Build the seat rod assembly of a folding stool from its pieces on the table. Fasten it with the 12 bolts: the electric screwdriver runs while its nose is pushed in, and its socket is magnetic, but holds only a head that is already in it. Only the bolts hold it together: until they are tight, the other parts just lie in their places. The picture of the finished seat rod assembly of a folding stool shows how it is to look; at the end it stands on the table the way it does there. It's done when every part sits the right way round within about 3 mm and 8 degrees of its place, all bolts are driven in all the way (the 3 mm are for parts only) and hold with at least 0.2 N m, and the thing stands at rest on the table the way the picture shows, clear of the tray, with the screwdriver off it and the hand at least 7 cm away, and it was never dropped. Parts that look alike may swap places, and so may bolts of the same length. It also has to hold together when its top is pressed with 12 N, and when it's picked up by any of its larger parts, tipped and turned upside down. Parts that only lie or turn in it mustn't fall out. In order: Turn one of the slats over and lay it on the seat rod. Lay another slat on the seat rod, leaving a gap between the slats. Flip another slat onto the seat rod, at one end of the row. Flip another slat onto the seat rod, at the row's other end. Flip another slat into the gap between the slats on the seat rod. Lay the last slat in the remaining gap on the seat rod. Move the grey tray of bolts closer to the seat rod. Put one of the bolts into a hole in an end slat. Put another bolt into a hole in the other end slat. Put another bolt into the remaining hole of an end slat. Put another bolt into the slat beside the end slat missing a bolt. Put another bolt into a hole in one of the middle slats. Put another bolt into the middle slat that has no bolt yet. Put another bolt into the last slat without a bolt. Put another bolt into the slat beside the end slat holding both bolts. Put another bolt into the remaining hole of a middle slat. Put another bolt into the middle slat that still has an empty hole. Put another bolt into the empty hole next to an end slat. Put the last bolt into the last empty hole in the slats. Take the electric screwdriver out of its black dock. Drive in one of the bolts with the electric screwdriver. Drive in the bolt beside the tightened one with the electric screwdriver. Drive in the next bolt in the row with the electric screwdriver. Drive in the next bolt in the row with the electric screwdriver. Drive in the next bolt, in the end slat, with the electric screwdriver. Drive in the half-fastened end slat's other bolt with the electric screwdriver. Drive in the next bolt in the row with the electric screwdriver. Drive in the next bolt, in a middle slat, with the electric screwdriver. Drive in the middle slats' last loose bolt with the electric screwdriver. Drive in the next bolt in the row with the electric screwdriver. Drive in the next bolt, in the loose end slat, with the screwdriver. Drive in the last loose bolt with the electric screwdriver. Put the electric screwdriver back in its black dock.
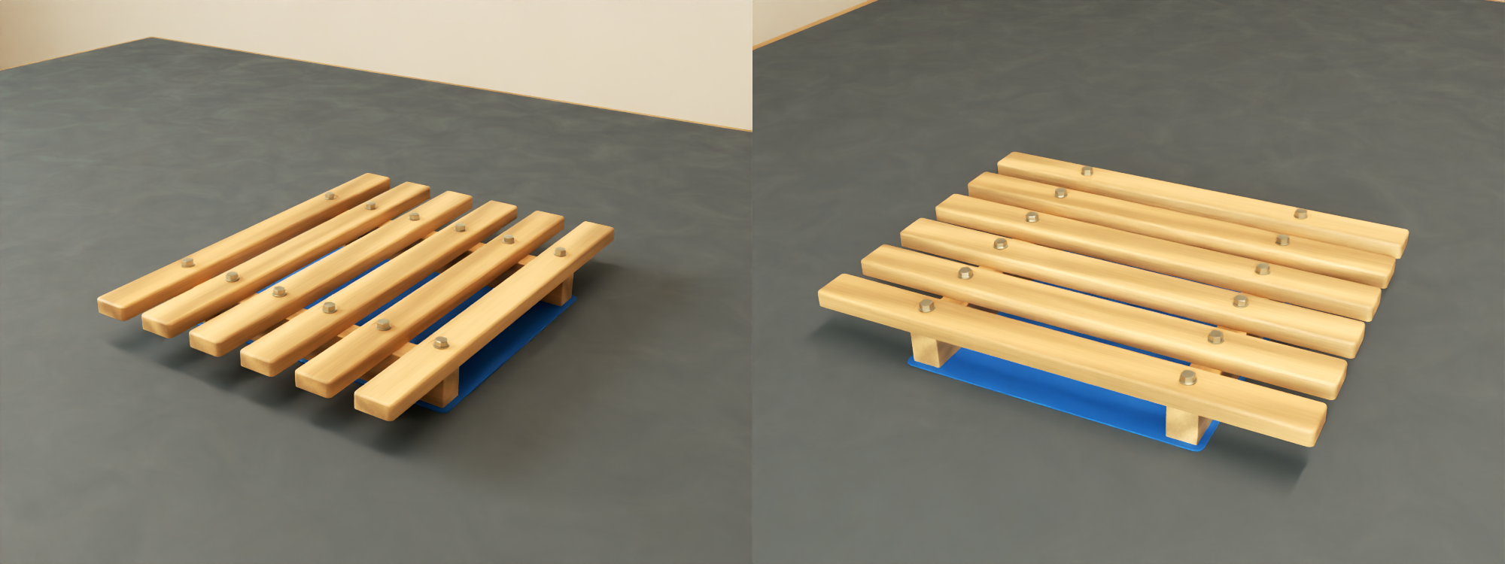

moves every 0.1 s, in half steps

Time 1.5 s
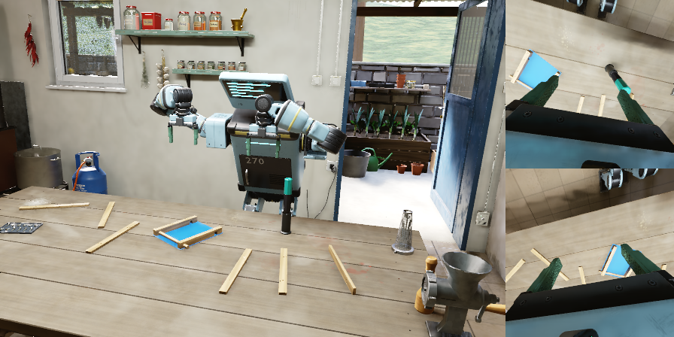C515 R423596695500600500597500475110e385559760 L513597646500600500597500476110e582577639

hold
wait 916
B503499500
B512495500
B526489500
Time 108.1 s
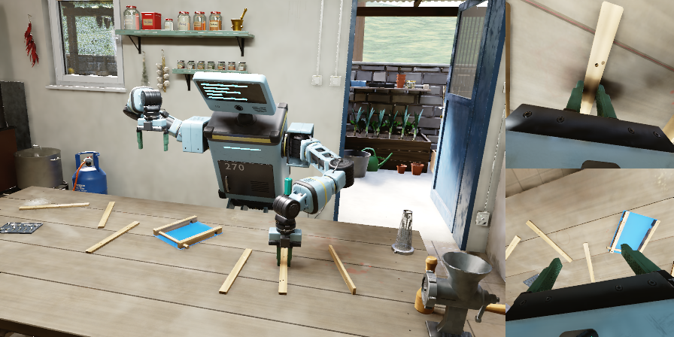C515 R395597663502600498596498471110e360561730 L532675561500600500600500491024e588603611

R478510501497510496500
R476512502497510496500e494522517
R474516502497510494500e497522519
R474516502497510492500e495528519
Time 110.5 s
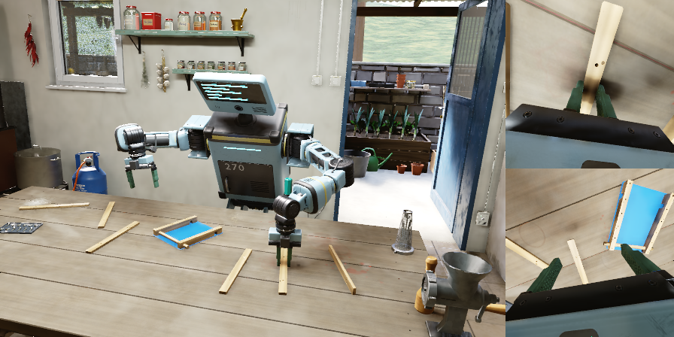C515 R391633640516599498593484466110e353599712 L531675561500600500600500491024e588603611

R515510476501492510500e505492463
R511508478501492510500e505488467
R509510480501494510500e504486471
R508506483501494510500
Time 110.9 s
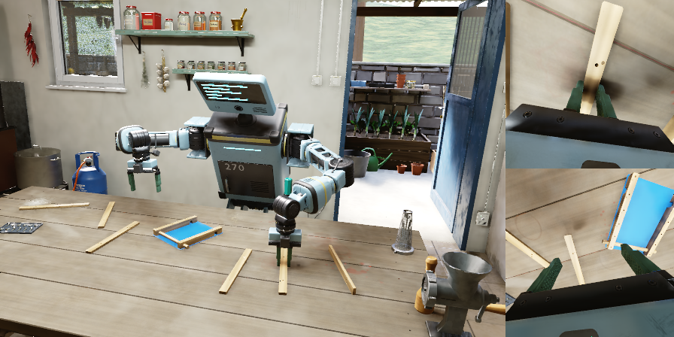C515 R393635636508600499595492471110e354597704 L531675561500600500600500491024e588603611

R506502485501494510500e505488477
R504502487499496508500
R502502490499496506500e504486485
R501504494501496506500
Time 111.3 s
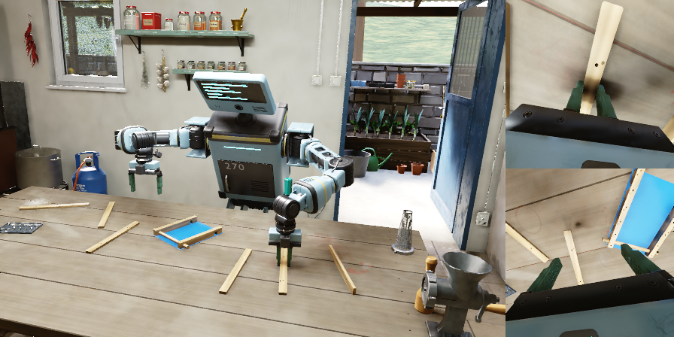C515 R394635633502600500597498474110e355594699 L531675561500600500600500491024e587602611

R501500494501498506500
R501500496
hold
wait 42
R502498500 L500498500
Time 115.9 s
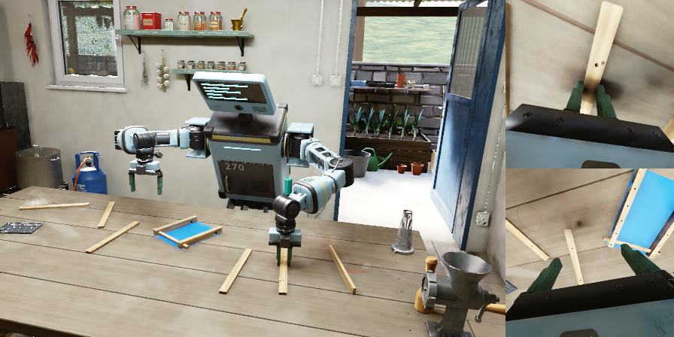C515 R395635632500600500597500475110e355594698 L531675561500600500600500491024e588602611

R508494497499504496500e502492498 L500492500
R518488495501508492460 L500486498
R523484494502512490460 L498480498
R531480491502514486460 L498474502502500500500
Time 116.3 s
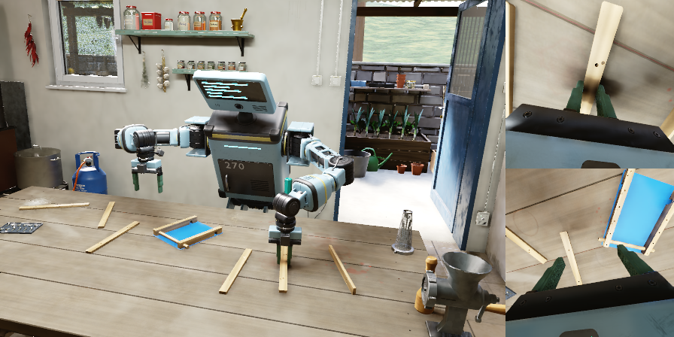C515 R398633632505600501595495469090e356593696 L531673561500600500600500491024e587601611

R540468486501518482462 L496464503504498501500
R548462485503524479500 L495460507507498505500
R552462484505526477500 L491456509511498508500
R556462486504524475500 L488454514518496511500
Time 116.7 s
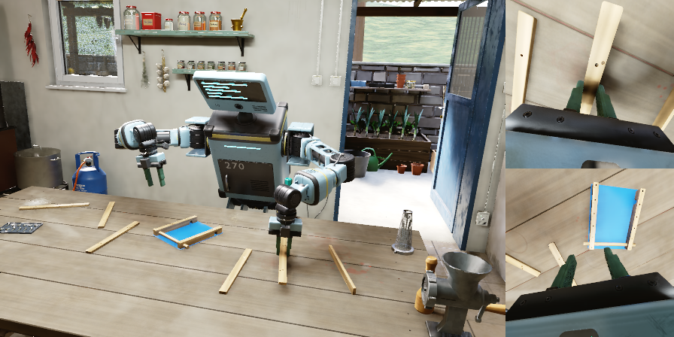C515 R408625628521598501587482454052e357592691 L530664562497600506600504492024e588598611

R555462486502524475500e506488485 L483454519524494515500
R555462486502526475500 L479454523527494516500
R552462484504526475500 L479450523529492518500
R554462482504526475500 L479446523529492520500
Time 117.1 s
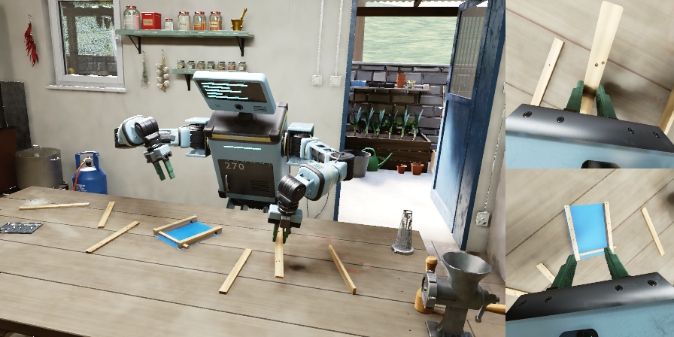C515 R420617625539592497571468437052e359590688 L526653567484596525599517500024e587596610

R556464482502524475500 L479446521529492520500
R556466482502524475500 L479446521529492520500
R556468482504526475500 L479448523529492520500
R556468484504526475500e503494491 L479448523529492518500
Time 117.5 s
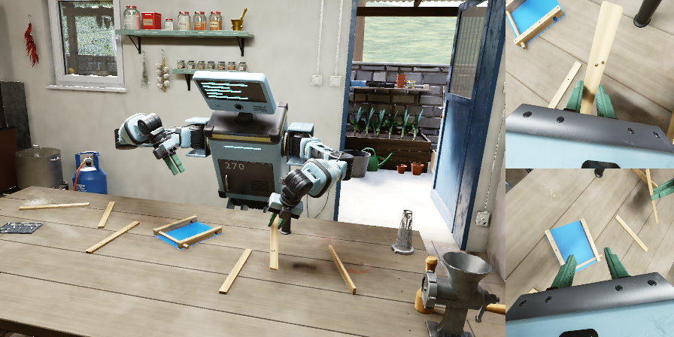C515 R433609621554584491551459424052e360590684 L521641572468584543595531511024e585596610

R554470484502526475500 L479446521531494518500e491502495
R552468484502526475500 L479444521531494520500
R554464484502524475500 L477442522529492520500
R556466482502524475500 L479452523529492518500
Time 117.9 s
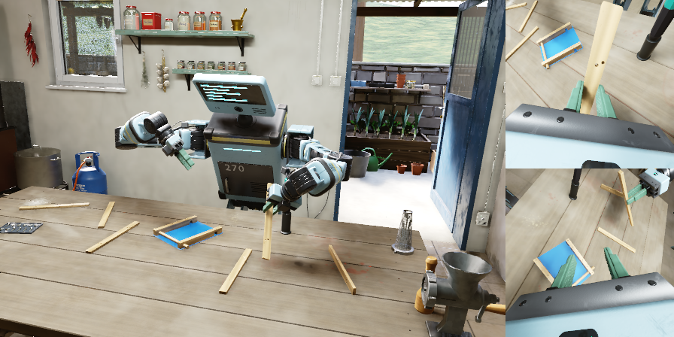C515 R445602617566573481527454416052e361589682 L516629577454567559588540524024e584597609

R554466482502526475500 L481450521529492520500
R554468482504526475500 L479448521529492520500
R553466478504526475500 L479446521529492520500
R553466478502524475500e510486484 L479444519529492520500
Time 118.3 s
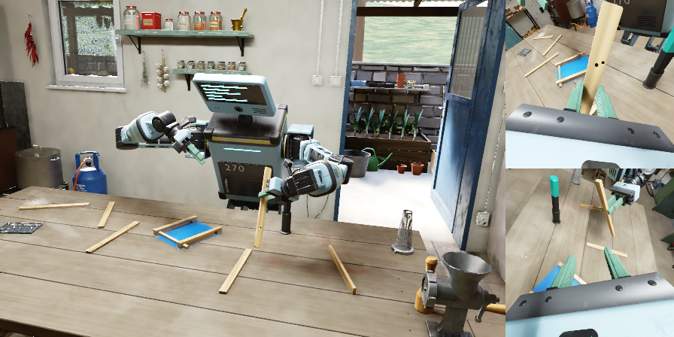C515 R457595612573560469500454411052e363588678 L512617582442545568580545539024e585600609

R554468480502524475500 L481444519529492520500
R556470480502526475500 L483444519529492520500
R557474477503526477500 L483446519531492520500
R555474478503526477500 L480444517531492520500
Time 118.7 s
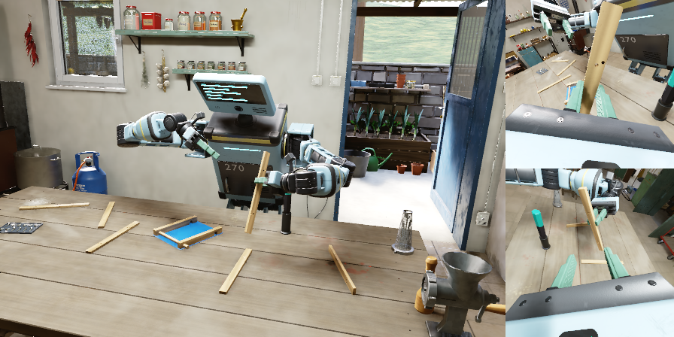C515 R469588608576548456475458413052e367584674 L508605586433519571571546554024e587603611

R554476480503524477500 L480444515529492520500e511510508
R548480481503522479500 L480446517529492518500
R542484482503518481500 L480446517529492518500
R534492483502514486500 L482450515529492520500
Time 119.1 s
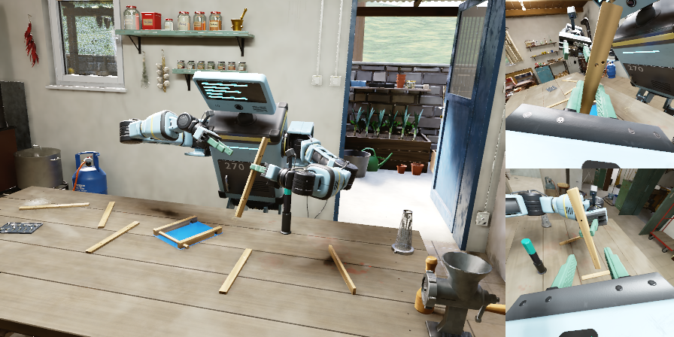C515 R480584603574537444455465418052e372580667 L503593590427493568561541568024e590606613

R526492486501510492500 L484448513527494520500
R517498489501504496500 L486454512525494517500
R509502493500502498500 L488462512520494513500
R503502495 L491472507516496510500
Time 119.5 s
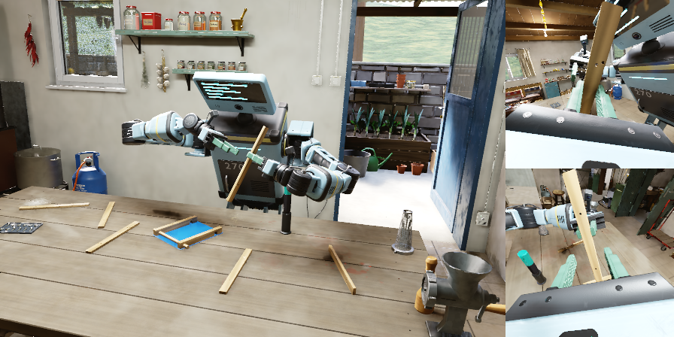C515 R484583601573534441450468420052e375580664 L500582592426472562552535578024e592610614

R502500498 L495482505511498506500
L497488505507498505500e506498501
hold
hold
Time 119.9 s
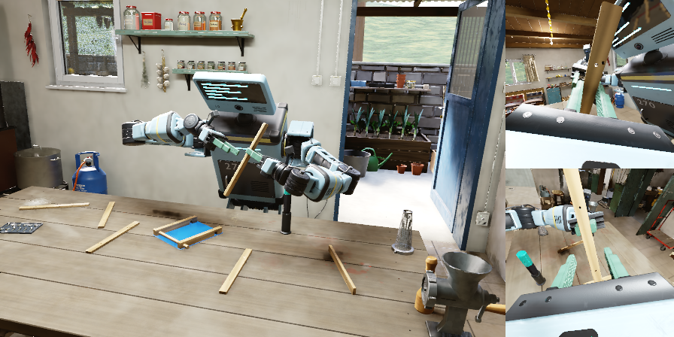C515 R485583600573534441450468420052e375581663 L499580593427466559550532581024e593611615

R500500500
hold
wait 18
R500500500500500500484
R505502495
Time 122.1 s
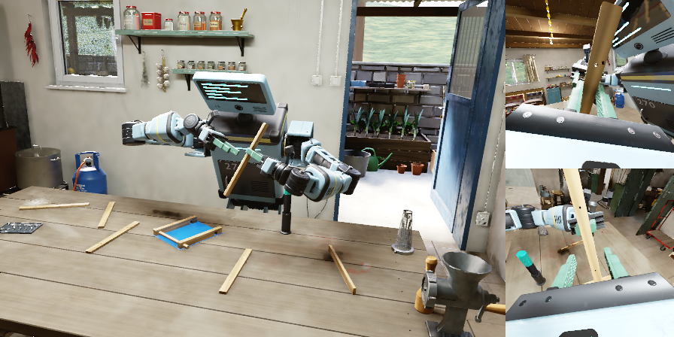C515 R485583600573534441450467420044e375581663 L499580593427466559550532581024e593611615

R511506490
R522512485
R529514479
R535516475
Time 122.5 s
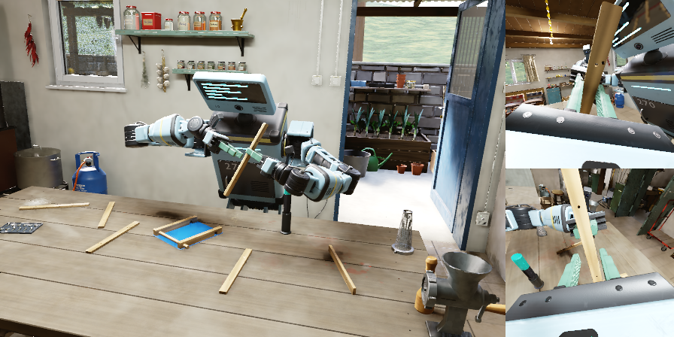C515 R490586596573534441450467420036e379582659 L499580593427466559550532581024e593611615

R535516475e530504473
R527514480 Le500500500
R520512483e520504483 L500500500
R514514488
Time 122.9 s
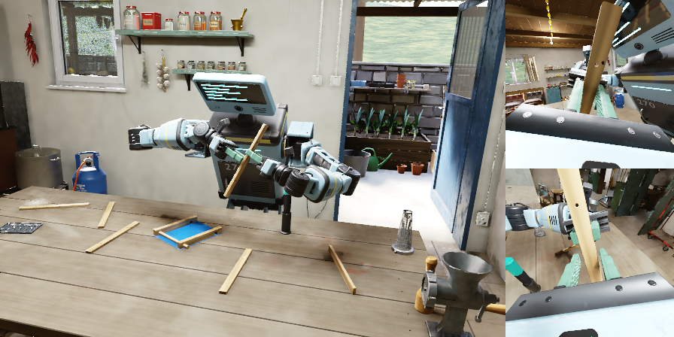C515 R496589592573534441450468420036e385584654 L499580593427466559550532581024e593612615

R509496493
R504500497
hold
R500500500500500500464
R500500500
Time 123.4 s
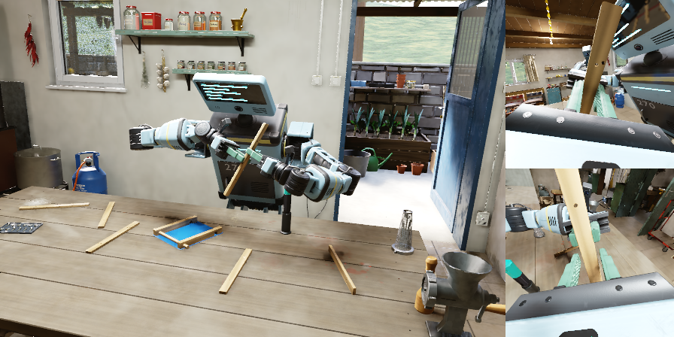C515 R497589591573534441450467420035e386583653 L499580593427466559550532581024e593611615

hold
hold
hold
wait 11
L500500500500500500524
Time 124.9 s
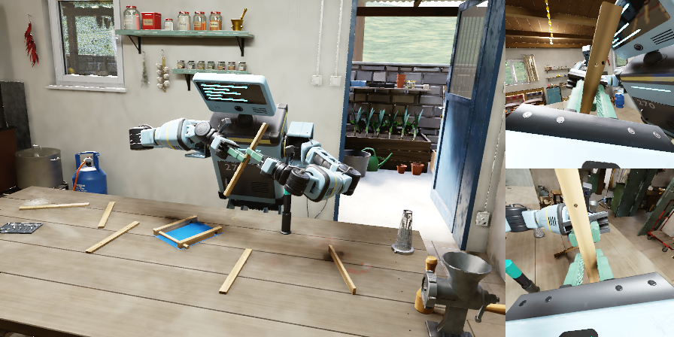C515 R497589591573534441450467420024e386583653 L499580593427466559550532581024e593611615

hold
hold
hold
L502500500
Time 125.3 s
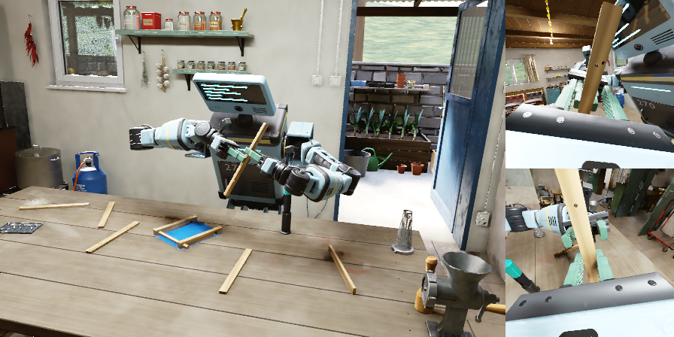C515 R497589591573534441450467420024e386583653 L499580593427466559550532581048e593611615

L506502497
L511506492
L516508487
L522512483
